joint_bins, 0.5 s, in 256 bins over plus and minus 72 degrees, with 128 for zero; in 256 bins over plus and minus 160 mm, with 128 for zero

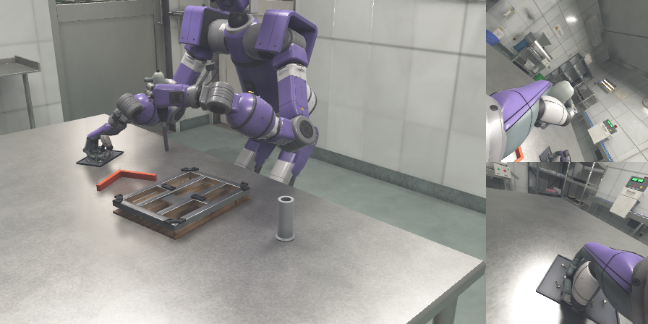R joints 45 21 -21 105 -11 -93 86, 544 -248 2, 25 12 -96, 45 -89 1, 1, tips 17 35 106, 18 59 108, 6 43 74, -10 40 66. L joints 54 30 -9 108 95 -50 47, 532 69 309, -13 -99 1, -99 13 0, 0, tips 35 -64 103, 20 -38 67, 5 -37 67, -9 -34 62. Torso joints 385. Base. Camera 1412 1287 636, -67 -65 -35, -69 72 -1

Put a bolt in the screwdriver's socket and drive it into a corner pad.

127 128 128 127 128 129 128 3 128 128 128 128 128 128 128 128 128 128 128 128 128 128 128 128 128 128 128 0 128 128 128 128 128 128 128 128 127 128 128 128 128 128 128 128
